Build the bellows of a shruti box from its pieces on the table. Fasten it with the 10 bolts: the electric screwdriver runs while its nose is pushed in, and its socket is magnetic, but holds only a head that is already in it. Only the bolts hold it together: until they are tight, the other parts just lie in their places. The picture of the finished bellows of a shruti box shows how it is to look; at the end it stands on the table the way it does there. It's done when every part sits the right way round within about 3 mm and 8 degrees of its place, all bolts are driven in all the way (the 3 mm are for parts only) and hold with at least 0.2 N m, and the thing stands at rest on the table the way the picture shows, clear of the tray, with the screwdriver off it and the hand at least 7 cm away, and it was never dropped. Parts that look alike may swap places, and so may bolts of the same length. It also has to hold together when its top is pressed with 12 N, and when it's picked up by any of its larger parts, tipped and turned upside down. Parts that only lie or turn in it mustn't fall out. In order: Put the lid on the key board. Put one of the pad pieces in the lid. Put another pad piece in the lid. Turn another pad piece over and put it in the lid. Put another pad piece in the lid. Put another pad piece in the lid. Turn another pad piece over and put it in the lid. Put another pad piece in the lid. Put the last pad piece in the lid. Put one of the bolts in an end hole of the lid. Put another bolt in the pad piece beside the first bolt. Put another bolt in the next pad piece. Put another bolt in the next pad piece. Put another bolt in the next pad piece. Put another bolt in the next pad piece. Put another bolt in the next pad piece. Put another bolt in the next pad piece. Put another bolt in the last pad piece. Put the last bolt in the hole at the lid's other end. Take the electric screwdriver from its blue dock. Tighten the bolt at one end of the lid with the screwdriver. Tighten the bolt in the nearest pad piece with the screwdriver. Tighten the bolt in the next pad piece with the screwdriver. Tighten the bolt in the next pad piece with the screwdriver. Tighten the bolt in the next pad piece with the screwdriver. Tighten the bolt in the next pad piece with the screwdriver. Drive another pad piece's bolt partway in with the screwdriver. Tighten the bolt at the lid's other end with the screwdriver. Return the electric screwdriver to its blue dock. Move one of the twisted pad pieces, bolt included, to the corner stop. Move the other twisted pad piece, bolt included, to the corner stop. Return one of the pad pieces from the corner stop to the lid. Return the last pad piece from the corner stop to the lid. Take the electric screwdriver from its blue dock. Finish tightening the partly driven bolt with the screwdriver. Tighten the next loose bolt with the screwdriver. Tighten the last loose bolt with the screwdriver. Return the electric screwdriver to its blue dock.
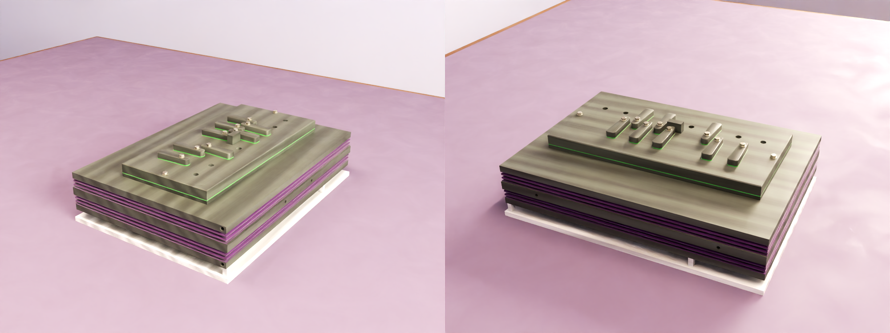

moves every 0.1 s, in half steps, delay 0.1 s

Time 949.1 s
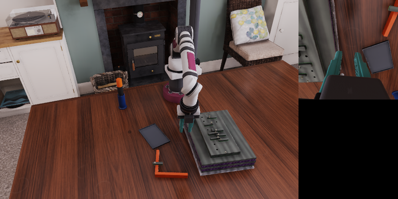C536 R528681432503597522401505489023

R467520473491444465500
R465522473487442468500
R463524473481442469500
R463524471477442467500
